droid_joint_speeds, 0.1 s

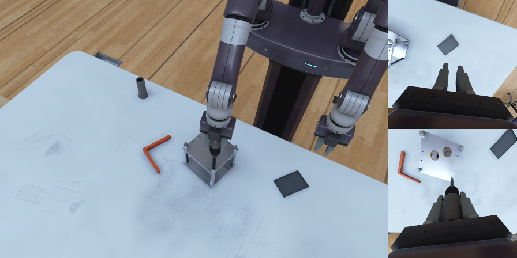R joints -12 43 18 73 0 43 0, 540 -86 1065, 3 1 -100, -21 98 0, 38. L joints 4 11 46 100 0 23 0, 382 211 1052, 0 0 -100, -7 100 0, 22. Torso joints 871. Base. Camera 1017 108 1863, -50 -29 -81, -49 87 0

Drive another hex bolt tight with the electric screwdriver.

[0.00, -0.01, 0.00, 0.01, 0.00, 0.00, 0.00, 1.00, 0.00, -0.01, 0.00, 0.01, 0.00, 0.00, 0.00, 0.77, -0.001, 0.000, 0.000, 0.00]
